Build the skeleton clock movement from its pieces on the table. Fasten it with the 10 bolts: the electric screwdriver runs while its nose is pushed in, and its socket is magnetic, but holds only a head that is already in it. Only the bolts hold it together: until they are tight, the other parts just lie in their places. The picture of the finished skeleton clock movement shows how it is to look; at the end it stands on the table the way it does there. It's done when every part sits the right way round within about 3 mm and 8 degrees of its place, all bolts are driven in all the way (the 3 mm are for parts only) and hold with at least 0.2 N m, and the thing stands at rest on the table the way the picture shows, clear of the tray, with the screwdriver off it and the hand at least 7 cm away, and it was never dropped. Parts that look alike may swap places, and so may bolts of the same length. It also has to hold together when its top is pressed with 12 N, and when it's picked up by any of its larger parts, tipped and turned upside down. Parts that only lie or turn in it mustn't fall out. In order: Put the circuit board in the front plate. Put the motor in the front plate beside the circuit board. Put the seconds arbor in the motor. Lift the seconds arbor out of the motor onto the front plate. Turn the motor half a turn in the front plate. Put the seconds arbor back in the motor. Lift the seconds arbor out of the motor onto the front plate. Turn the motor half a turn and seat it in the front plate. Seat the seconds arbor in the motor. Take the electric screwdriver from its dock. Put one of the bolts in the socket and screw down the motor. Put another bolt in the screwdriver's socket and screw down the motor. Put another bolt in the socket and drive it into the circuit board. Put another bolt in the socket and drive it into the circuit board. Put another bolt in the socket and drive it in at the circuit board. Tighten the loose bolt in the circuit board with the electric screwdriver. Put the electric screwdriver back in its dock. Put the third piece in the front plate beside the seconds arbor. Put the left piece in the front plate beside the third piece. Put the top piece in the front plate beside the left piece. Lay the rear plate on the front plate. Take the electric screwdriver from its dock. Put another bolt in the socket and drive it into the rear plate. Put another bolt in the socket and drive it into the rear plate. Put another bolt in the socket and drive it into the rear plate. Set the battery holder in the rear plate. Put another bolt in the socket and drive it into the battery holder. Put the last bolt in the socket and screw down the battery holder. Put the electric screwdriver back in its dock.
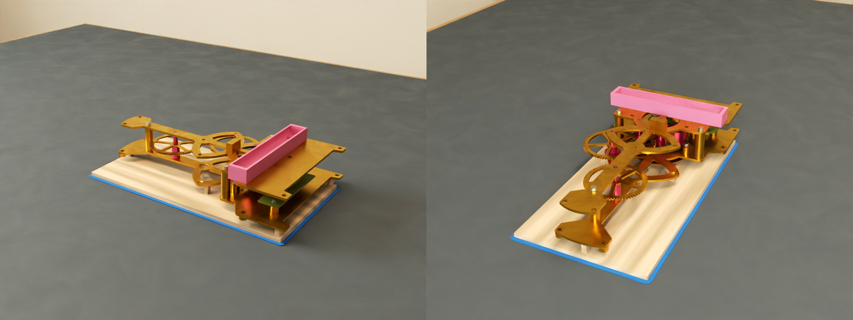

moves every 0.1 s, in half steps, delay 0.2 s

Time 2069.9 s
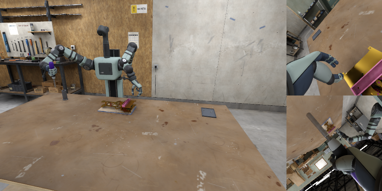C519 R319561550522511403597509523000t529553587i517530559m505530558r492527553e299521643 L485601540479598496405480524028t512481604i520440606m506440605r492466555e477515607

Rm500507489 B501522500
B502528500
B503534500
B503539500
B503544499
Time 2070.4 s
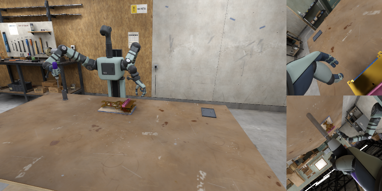C519 R330561547522511403597509523000t529553587i517530559m505530558r492527553e311521640 L496601538479598496405480524028t512481604i520440606m506440605r492466555e489515604

B503549499
B503553500
B504557500
B504561500
B504564499
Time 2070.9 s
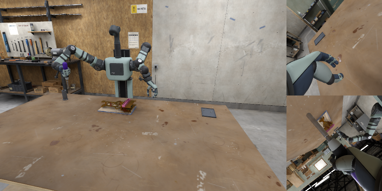C519 R355561542522511403597509523000t529553587i517530559m505530558r492527553e338521635 L521601533479598496405480524028t512481604i520440606m506440605r492466555e516515599

Rm499508490 B505567499
B505570500
B505572500
B505573500
Rm500508489 B505573499
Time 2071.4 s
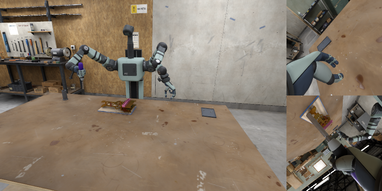C519 R390561535521511403597509522000t529553587i517530559m504530558r492527553e374521628 L556601525479598496405480524028t512481604i520440606m506440605r492466555e552515591

Rr500510493 B505574499
Rm501508489 B505574499
B505573500
B505573500
B505571500
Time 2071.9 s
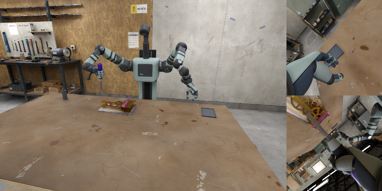C519 R433561526521511403597509522000t529553587i517530559m505530558r493527554e413521620 L599602516479598496405480524028t512481604i520440606m506440605r492466555e591515583

B505569499
B504566499
Rr499509492 B504564500
B504560500
B504556500
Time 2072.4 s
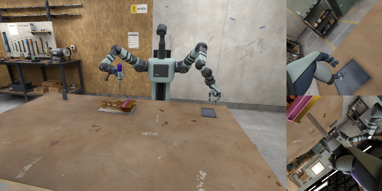C519 R465561520521511403597509522000t529553587i517530559m505530558r493527554e449521612 L632602509479598496405480525028t512481604i520440606m506440605r492466555e627515575

B504552500
B503547500
B503542499
B503538499
B502532500
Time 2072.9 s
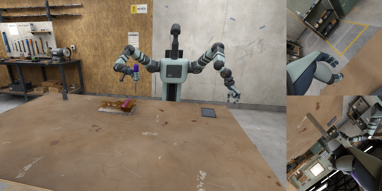C519 R496561513521511403597509522000t529553587i517530559m505530558r493527553e476521607 L662602502478598496405480525028t512481604i520440606m506440605r492466555e654515569

B501527500
B501521500
B501516500
Rr498509492 B501509500
hold
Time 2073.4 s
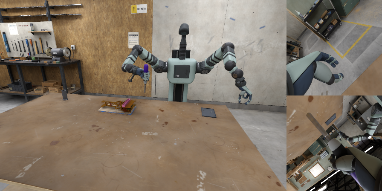C519 R509561511521511403597509522000t529553587i517530559m505530558r493527553e489521604 L676602500478598496405480525028t512481604i520440606m506440605r492466555e667515567

hold
hold
hold
Rr500510493
hold
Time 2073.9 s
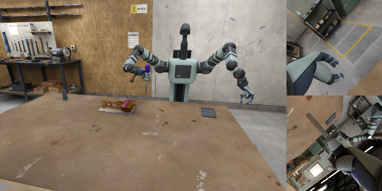C519 R509561510521511403597509522000t529553587i517530559m505530558r492527553e490521604 L676601499479598496405480525028t512481604i520440606m506440605r492466555e668515566

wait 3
Rm499508490
hold
hold
Rr499509492
hold
Rm501507489 Lt501502501i500498500m500501499
Lt500508502i498490502m499510493
Lt500518501i496480501m499518481
Lt500524499i495476498m499521467
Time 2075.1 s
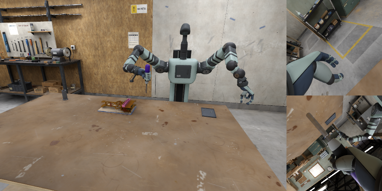C519 R509561510521511403597509522000t529553587i517530559m504530558r492527553e490521604 L676602499479598496405480525030t512482605i520439606m506441605r492466555e668515566

Lt501521497i495482496m499513467
Lm500505482
Li497496499m501500491
Lm501500496
Lt500501500
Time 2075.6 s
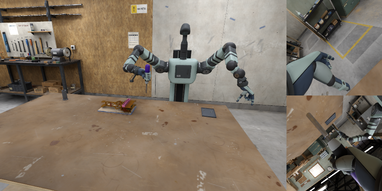C519 R509561510521511403597509522000t529553587i517530559m505530558r492527553e490521604 L676602499479598496405480525059t513509603i514412604m504464566r492466555e668515566

hold
hold
R503498503 Lt500495501i501501500
R510508504505506491500 L492500503499510499500t500491500i500504502
R523522505511512483500 L479502505497522497500t500488495i500507501
R537536505519518471500 L462504508497536494500t500488490i500509497
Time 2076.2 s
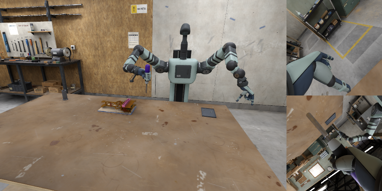C519 R510562510519512403598506520000t529553587i517530559m505530558r492527553e490521604 L675602499479598496406481527055t513506604i513413604m505464563r492466555e668515567

R551548505525524460500 L446504510497550494500t500489488i500510492
R561558509527530454500 L438504510496558493500t500490491i500509488
R567566509530532451500 L435500510494560492500t500490496i500509490
R568566507532532450500 L435500510494562492500t501490498i501509494
R567568506531532447500m500508490 L434502508496564493500t501490499i501510498
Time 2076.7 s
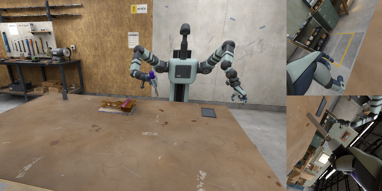C519 R525579511502531405593463491000t529553587i517530559m505530558r492527553e491523601 L659603502486599501431489571026t513486591i513431592m505464563r492466555e667510570

R567564506530532448500 L437506511496562493500t501491500i501510500
R567560506530532451500 L438506513494562492500i501510500
R567562503532532450500 L438508515494564492500i500505500
R564564503530532448500 L440508517496562493500t500497500i500505500
R555552503525528457500 L448506514497552494500t499505499i500502499
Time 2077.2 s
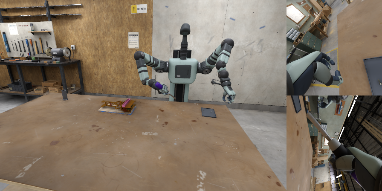C519 R542598511497557418558434452000t529553587i517530559m505530558r492527553e493535588 L642605505496600503482497598009t514475591i514444592m505464563r492466555e666508573

R545538502519522466500 L455502509496542496500t500501498i501506498m500500498r500500499
R531526502515516476500 L468500508497532497500t501497498i502509497m500500497r500500497
R524520504512512481500 L476500508499524499500t501494498i501508497
R514508503507506490500 L487500504499512499500t501494498i501505498m500500497r500500498
Lt500501502i499495503m500500502r500500502
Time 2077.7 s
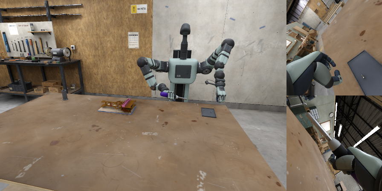C519 R552607511501569428529431434000t529553587i517530559m505530558r492527553e499544578 L632606507500600501514499599001t515473589i516454589m505464560r492466552e667508573

Lt500502502m500500502r500500503
R499498504500500500500 L500498503500500500500
Lm500500502
hold
hold
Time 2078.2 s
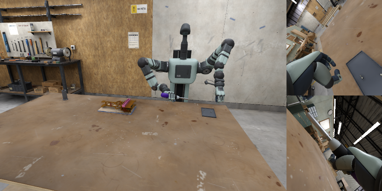C519 R552608511501569428529431434000t529553587i517530559m504530558r492527553e500544578 L632606507500600501515499599005t515474590i515448592m505464563r492466555e667508573

hold
hold
hold
hold
hold
hold
hold
hold
hold
hold
hold
Rm499508489
hold
hold
hold
Rm500508489
hold
Rm501508489
hold
hold
hold
hold
hold
hold
hold
hold
hold
Ri502507488
hold
hold
hold
hold
hold
hold
hold
Rm500508490
hold
hold
hold
hold
Ri501508488
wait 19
Ri501508489
hold
hold
hold
Rr499510493
hold
hold
Rm500507489
hold
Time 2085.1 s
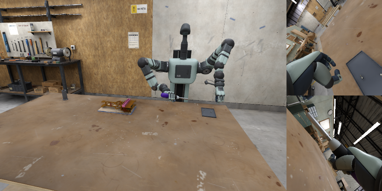C519 R552608511501569428529431434000t529553587i516531559m505530558r492527554e500544578 L632606507500600501515499599005t515474590i515448592m505464563r492466555e667508573

Rr499509492
hold
hold
hold
Ri501507488
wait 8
Rr500509492
hold
hold
Ri502508488
hold
hold
hold
hold
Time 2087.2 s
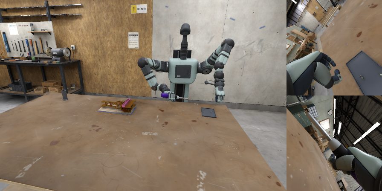C519 R552608511501569428529431434000t529553587i517530559m505530558r493527553e500544578 L632606507500600501515499599005t515474590i515448592m505464563r492466555e667508573

hold
hold
hold
hold
Rm500508490r499510493
hold
hold
hold
Ri501508488
Rr499509492
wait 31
Rm501507489
hold
hold
hold
hold
hold
hold
Rm500508489
hold
hold
hold
hold
hold
hold
Rm500508490
hold
hold
hold
hold
hold
hold
hold
hold
hold
hold
hold
hold
Rm499508490
hold
hold
Rr499509493
hold
Rm500508489
hold
Rm501508489
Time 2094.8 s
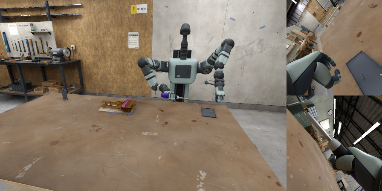C519 R552608511501569428529431434000t529553587i517530559m505530558r492527553e500544578 L632606507500600501515499599005t515474590i515448592m505464563r492466555e667508573

hold
Rr499509492
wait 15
L500500503500498500500
L500504506497486503500
L502508510496470504500
L499512513494454506500e463504484
L495516517490444507500
L493518519489438509500
Rr500510493 L495516520490434510500
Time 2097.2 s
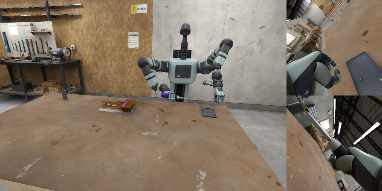C519 R552608511501569428529431434000t529553587i517530559m505530558r492527553e500544578 L632609509496600496483504599005t515474590i515448592m505464563r492466555e659509570

L495516520490432510500
L496518518490432507500
L496520521489432509500
R501498504r499509492 L496520521490432510500
L495520523490432510500
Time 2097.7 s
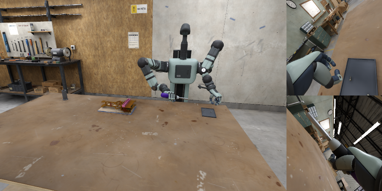C519 R552608511501569428529431434000t529553587i517530559m505530558r493527554e500544578 L630614513494598483429508570005t515474590i515448592m505464563r492466555e638513566

Ri502508489 L496520521492436509500
L496522516493450507500
L496526510494466506500
L500528506496482501500
L503526503
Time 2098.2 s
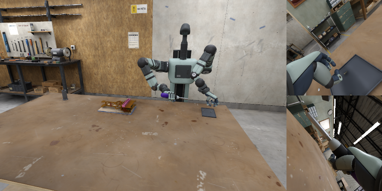C519 R552608511501569428529431434000t529553587i517531559m505530558r492527553e500544578 L629619517497597475404504528005t515474590i515448592m505464563r492466555e628522561

hold
hold
Ri501508488m499508489 L500498503
L500500503
hold
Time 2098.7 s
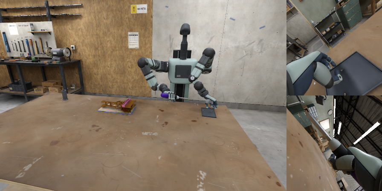C519 R552608511501569428529431434000t529553587i517530559m504530558r492527553e500544578 L629624518498596474403505524005t515474590i515448592m505464563r492466555e627525560

hold
hold
Rm500508489
hold
Rm501508489
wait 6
Rr499509492
hold
hold
L501500501
L500506494501496501500
L500512489501492501500
L498520487500492500500
L498524493500494500500
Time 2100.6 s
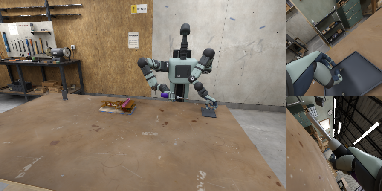C519 R552608511501569428529431434000t529553587i517530559m505530558r492527553e500544578 L628626516499597474402504520005t515474590i515448592m505464563r492466555e626526559

L500516497
hold
L503498503499500501500
hold
hold
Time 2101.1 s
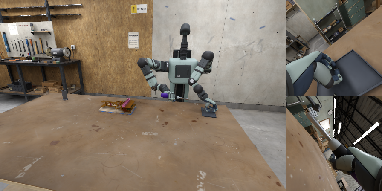C519 R552608511501569428529431434000t529553587i517530559m505530558r492527553e500544578 L628629515499597474402504518005t515474590i515448592m505464563r492466555e625530558

hold
Rm500508490 L501502501
L501504501
L501504501
L501504501
Ri501507488
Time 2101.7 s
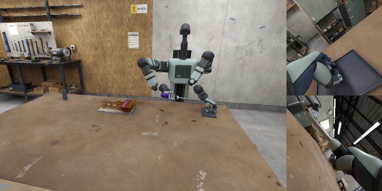C519 R552608511501569428529431434000t529553587i517530559m505530558r492527553e500544578 L628629515499597474402504518005t515474590i515448592m505464563r492466555e625530557

L503502503
hold
Rr499510493
L501502501t499500501
hold
hold
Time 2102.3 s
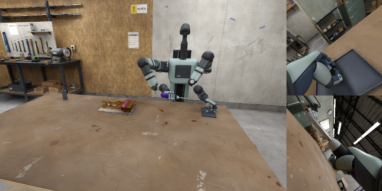C519 R552608511501569428529431434000t529553587i517530559m505530558r492527554e500544578 L628630515499597474402504518005t515473590i515448592m505464563r492466555e625531557

Lt499500501
Rr499509492
L503502503t499497501i500504500
Lt500496500i501505500
L503500503t500496500i501505500
Lt500497500i501506500
Lt499497500i500505499
Lt500497500i500504499
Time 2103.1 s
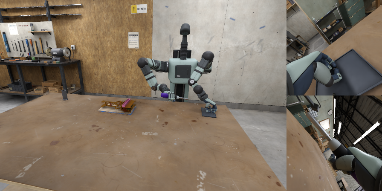C519 R552608511501569428529431434000t529553587i517530559m505530558r492527553e500544578 L628630515499597474402504518000t515470590i516453592m505464563r492466555e625531557

Rm499507489 Lt500497500
Lt500500499
L501502501t501498498i501504498m500500498r500500499
Lt500497498i501505497m500500497r500500497
Rm500508489 Lt501496498
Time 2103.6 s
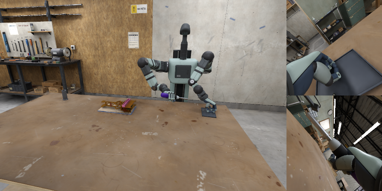C519 R552608511501569428529431434000t529553587i516530559m504530558r492527553e500544578 L628630515499597474402504518000t515468590i516457592m505464562r492466555e625531557

Rm501508489 Lm500500497e492500503
L501496501r500500498
L501486501m500500497r500500498
L503478503500502500500t500496498r500500498
L500482503500508500500m500500497r500500498
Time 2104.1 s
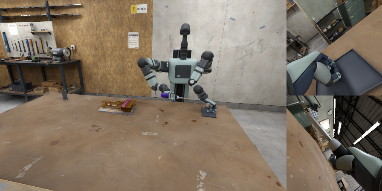C519 R552608511501569428529431434000t529553587i516530559m505530558r492527553e500544578 L628630515499597474402504518000t515468590i516457591m505464558r492466552e624530558

L499490501500514500500r500500498
L499496501500516500500m500500498r500499498
L500496500500520500500m500499498
Rm500508490 L500498500500524500500r500499499
L500498500499526501500r500499499
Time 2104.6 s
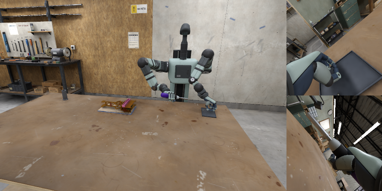C519 R552608511501569428529431434000t529553587i516530559m505530558r492527553e500544578 L627626515496597475405504531000t515468590i516457591m505463554r492465548e625526560

L500498500499524501500m500499499
Rr500509492 L499498501500524500500r500499499
L499498501500526500500
L499498501500526500500
L499500501500526500500
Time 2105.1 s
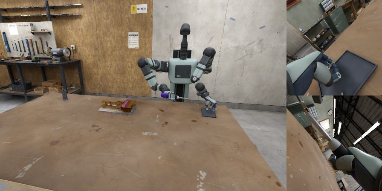C519 R552608511501569428529431434000t529553587i516530559m505530558r492527553e500544578 L627626514491597476413504550000t515468590i516457591m505462553r492464547e628523560

L499500501500526500500
L499500501499522501500
L499498501499518501500
L499498501500514500500
L499500501500512500500
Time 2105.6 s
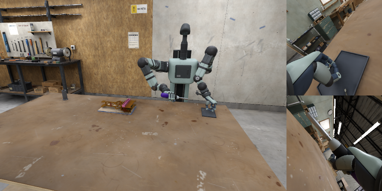C519 R552608511501569428529431434000t529553587i517530559m505530558r493527553e500544578 L626626514485597479428504569000t515468590i516457591m505462553r492464547e632521561

Rr499510493 L499500501500510500500
L500502503499506501500
R501498504 L501510501499504501500
L503516500500502500500
L500514500
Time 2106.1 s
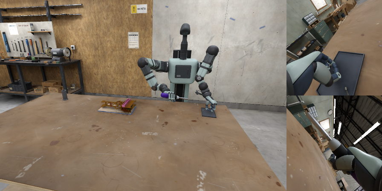C519 R552608511501569428529431434000t529553587i517530559m505530558r492527554e500544578 L625628514483596480434504575000t515468590i516457591m505462553r492464547e633521560

L500510503
Rr499509492 L500504503
hold
hold
hold
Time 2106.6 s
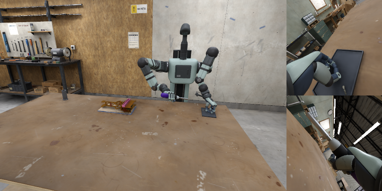C519 R552608511501569428529431434000t529553587i517530559m505530558r492527553e500544578 L625630514483596480434504575000t515468590i516457591m505462553r492464547e633523559

hold
Lt500499499i500501499
Ri502508489 Lt500501500i500499500
hold
Lt500501500
Lt500502500i500498500
